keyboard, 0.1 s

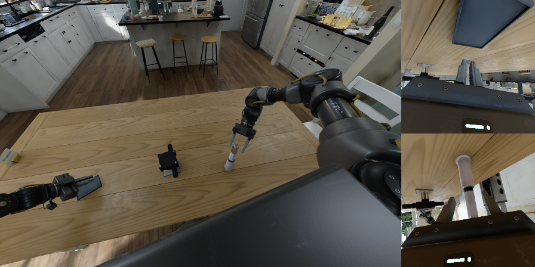R 188 595 379, -39 64 -66, 86 0 -50, 60. L -558 674 245, 41 67 62, -73 -16 66, 8. Base. Camera 1494, 0 78 62, 100 0 0

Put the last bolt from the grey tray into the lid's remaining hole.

L> d15 r5 w4 i2 e7 j5 x8
